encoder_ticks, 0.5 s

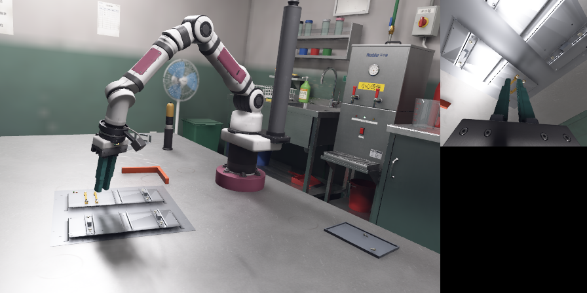R joints -9 47 89 -31 48 75, 474 27 56, 10 -19 -98, 90 43 0, 13. Camera 711 862 376, -57 -79 -22, -82 56 10
1943,2579,3063,1700,2594,2896,13

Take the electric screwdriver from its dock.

2021,2458,3220,1646,2594,2996,18
